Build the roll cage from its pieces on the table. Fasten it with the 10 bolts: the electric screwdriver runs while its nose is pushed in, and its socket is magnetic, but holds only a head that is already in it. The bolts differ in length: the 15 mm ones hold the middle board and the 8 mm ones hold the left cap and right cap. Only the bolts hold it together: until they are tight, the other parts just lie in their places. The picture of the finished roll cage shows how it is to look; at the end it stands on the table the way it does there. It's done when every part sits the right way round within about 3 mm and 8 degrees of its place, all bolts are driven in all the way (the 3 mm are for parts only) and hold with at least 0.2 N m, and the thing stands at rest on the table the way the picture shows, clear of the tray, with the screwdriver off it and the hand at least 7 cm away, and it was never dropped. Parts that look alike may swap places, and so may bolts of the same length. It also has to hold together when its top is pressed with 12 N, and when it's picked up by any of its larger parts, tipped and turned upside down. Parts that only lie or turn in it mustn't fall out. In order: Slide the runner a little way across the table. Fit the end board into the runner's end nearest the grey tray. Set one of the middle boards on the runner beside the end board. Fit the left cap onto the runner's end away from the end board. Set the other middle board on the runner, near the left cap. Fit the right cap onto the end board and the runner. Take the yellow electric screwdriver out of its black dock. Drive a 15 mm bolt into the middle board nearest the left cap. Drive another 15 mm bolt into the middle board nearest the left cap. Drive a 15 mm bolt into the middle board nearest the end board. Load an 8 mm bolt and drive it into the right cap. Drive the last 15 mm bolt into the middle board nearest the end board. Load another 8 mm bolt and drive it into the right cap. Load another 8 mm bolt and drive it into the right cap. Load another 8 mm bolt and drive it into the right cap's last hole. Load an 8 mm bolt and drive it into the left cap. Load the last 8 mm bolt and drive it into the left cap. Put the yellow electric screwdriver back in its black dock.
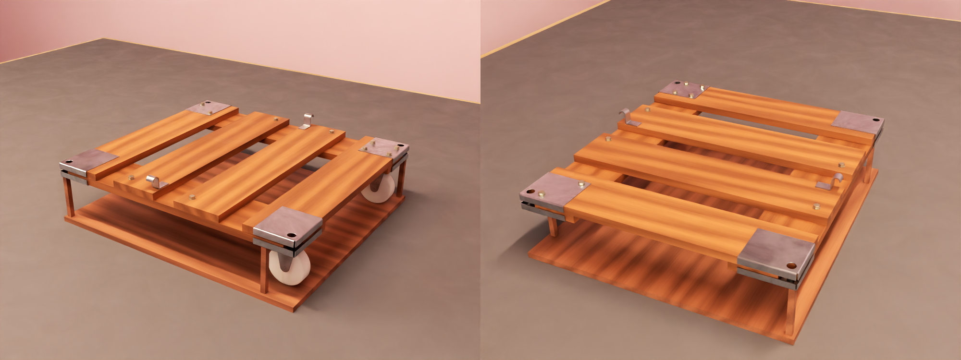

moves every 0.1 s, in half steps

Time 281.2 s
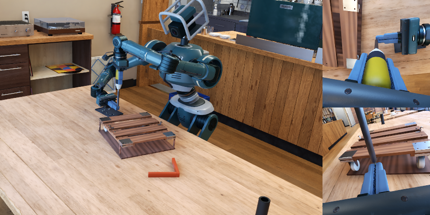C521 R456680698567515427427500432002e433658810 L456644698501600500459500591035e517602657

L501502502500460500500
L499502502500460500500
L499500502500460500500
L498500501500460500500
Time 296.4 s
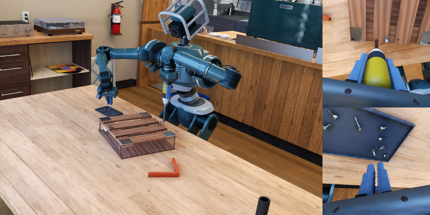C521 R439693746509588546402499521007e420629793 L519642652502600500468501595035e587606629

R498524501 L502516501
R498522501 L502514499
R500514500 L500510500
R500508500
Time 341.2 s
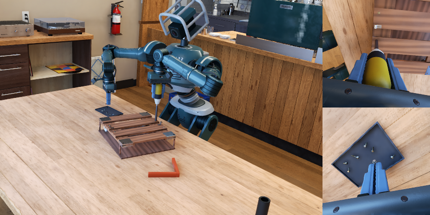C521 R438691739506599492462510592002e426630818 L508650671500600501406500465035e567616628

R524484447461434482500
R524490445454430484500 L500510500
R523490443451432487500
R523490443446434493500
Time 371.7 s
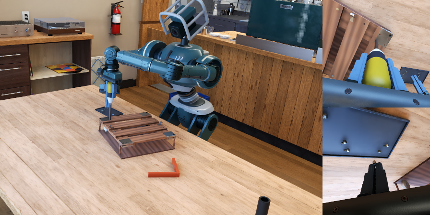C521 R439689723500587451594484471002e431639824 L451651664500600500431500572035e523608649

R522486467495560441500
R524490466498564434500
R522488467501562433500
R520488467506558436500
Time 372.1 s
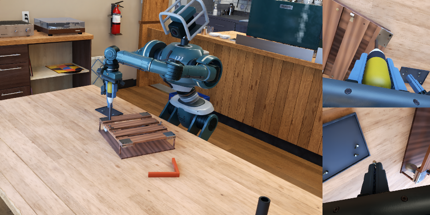C521 R444687716516583446556447436002e430643820 L451651664500600500431500572035e523608649

R520488469509556437500
R522488467512558434500
R524488466517558429500
R523488464521556427500
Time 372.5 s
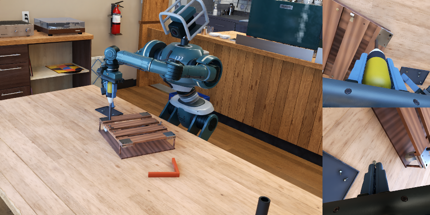C521 R448684709532576443497441419002e429647815 L451651664500600500431500572035e523608649

R523490464523554429500 L500512500
R523490464527552428500
R520490469528546432500e494512473
R518490474526538440500
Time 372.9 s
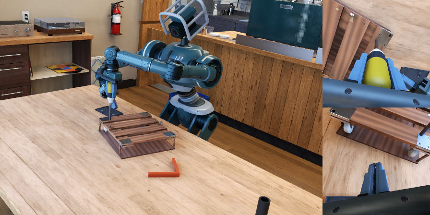C521 R453682702547566441443472423002e428651809 L451651664500600500431500572035e523608649

R513492480522530454500
R508494485516520468500
R504498493509512481500
hold
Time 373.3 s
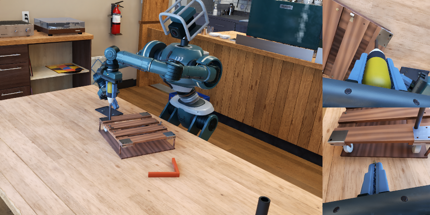C521 R455680698554560441427498432002e428652806 L451651664500600500431500572035e523608649

R500500500501502498500 L500510500
R499500498
hold
hold
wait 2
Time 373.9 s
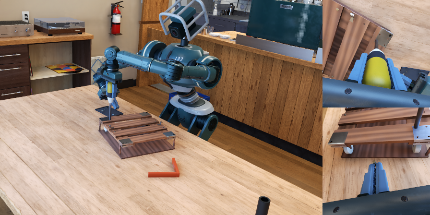C521 R455680698554560441426500432002e428653806 L451651664500600500431500572035e523608649

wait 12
L500506500
L500500500
L500488500
L499472504
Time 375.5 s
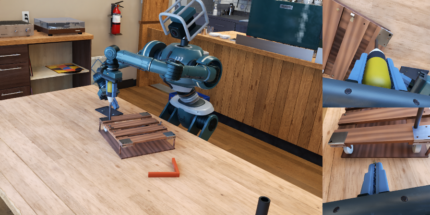C521 R455680698554560441426500432002e428653806 L451650664500600500431500572035e523608649

L500454515500504500500
L503444530500510500500
L505456553499520498500
L510466576499530498500
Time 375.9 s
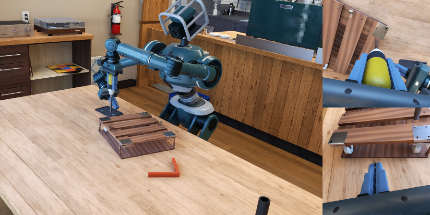C521 R455680698554560441426500432002e428652806 L451641670501600500436500577035e521603652

L510478593500536500500e489476520
L511486595500536500500e490468524
L511490588500534500500
L511492574500528500500
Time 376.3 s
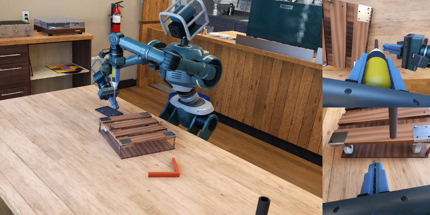C521 R455680698554560441426499432002e428652806 L453638687501600499455501590035e519598657

L507492552502520499500
L505494532502512499500
L502496514500506500500
hold
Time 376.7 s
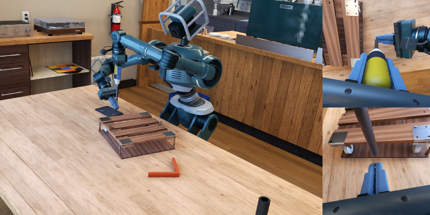C521 R455680698554560441426500432002e428652806 L455636697501600500468501595035e517597660

hold
hold
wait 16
L501500502
L502506501
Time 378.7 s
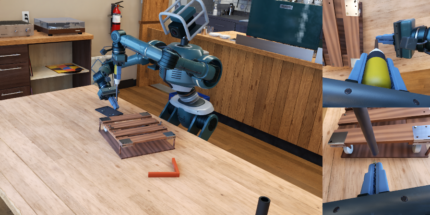C521 R455680698554560441426500432002e428652806 L455637697501600500468501595035e517597660

L505512503
L507518502
L507518504
L507516502
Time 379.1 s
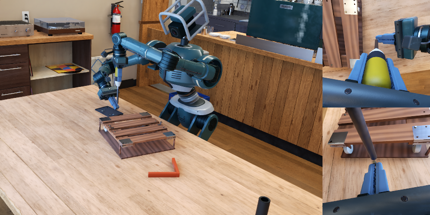C521 R455680698554560441426500432002e428652806 L456640698501600500468501595035e517599658

L504510501
hold
hold
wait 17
L500500500
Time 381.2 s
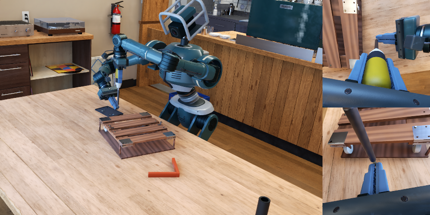C521 R455680698554560441426500432002e428652806 L456642698501600500468501595035e517600658

L500504500
L500508500
L498506501
L500504500
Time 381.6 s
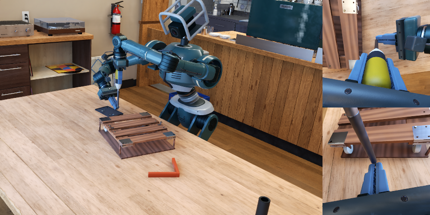C521 R455680698554560441426500432002e428652806 L456643698501600500468501595035e517601658

hold
L502502499500494500500
L502502501500478500500
L501504502500466500500
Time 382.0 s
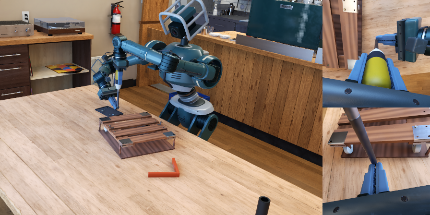C521 R455680698554560441426500432002e428652806 L456644698501600500462501592035e518601657

L501502502500460500500
R500496500 L499502502500460500500
L499502502500460500500
L498500501502460499500
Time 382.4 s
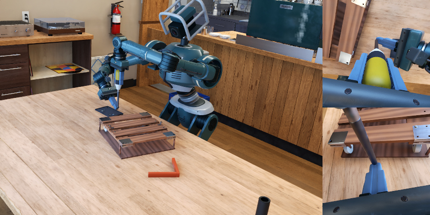C521 R455680698554560441426500432000e428652806 L456644698501600499437501577035e518600658

L498500501502460499500
L500500500502462499500
L501500502501462502500
L501500502501460502500
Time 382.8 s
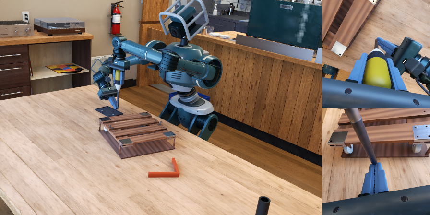C521 R455680698554560441426500432000e428652806 L456644698501600500417501556035e518599658

L499502502502460499500
L498502501502460499500
L499500502502462501500
R500498500 L501500502501460502500
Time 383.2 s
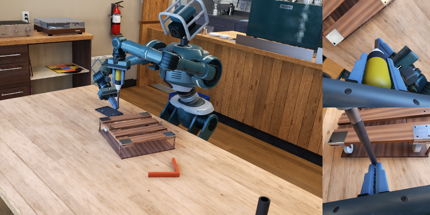C521 R455680698554560441426500432001e428652806 L456645698501600500405501530035e518598658

L498500501501460502500
L498500501501460502500
L498500501502460501500
L498500501502462501500
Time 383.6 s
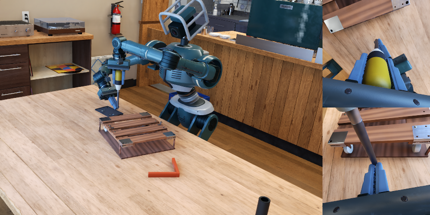C521 R455680698554560441426500432002e428652806 L456645698501600501400501501035e518598658

L498500501501462502500
L498500501501460502500
L498500501501460502500
L498502501501466502500
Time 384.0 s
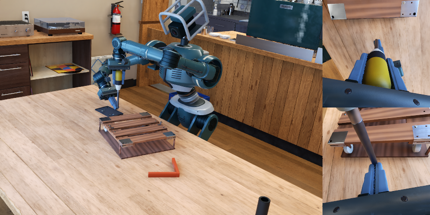C521 R455680698554560441426500432001e428652806 L455645698501600501404501472035e518597658

L500502500501482502500
hold
L500500500
hold
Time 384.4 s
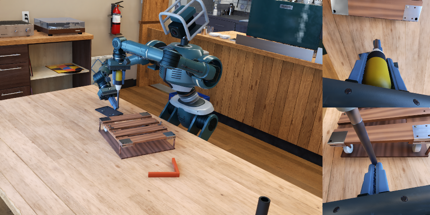C521 R455680698554560441426500432002e428652806 L455645698500600501407501464035e519596658

Le492536494
hold
hold
hold
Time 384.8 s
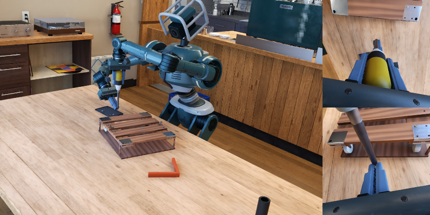C521 R455680698554560441426500432002e428652806 L455645698500600501406501465035e518601657

hold
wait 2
R502498499500500500514
R502498499500500500507
R500500500
